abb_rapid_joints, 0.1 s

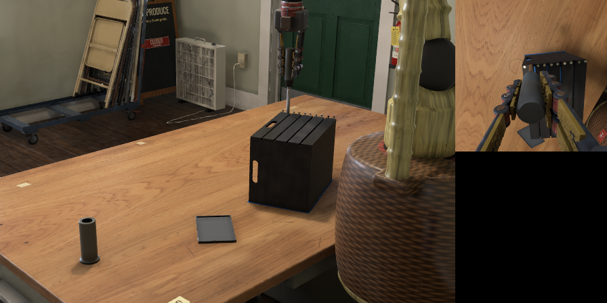R joints 21 19 26 79 0 55 -131, 616 -229 339, 0 0 -100, -94 -34 1, 30. Torso joints 311. Base. Camera -644 1264 778, 67 -66 -34, -70 -72 1
MoveAbsJ [21.4,19.2,26.2,79.4,-0.1,55.0,-131.4], vmax, fine, tool0;
g_MoveTo 30.1;
Set_torso [311.3];
Set_base [0.0,0.0,0.0];

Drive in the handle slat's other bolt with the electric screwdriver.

MoveAbsJ [21.4,18.9,26.0,79.4,-0.1,55.5,-131.4], vmax, fine, tool0;
g_MoveTo 15.2;
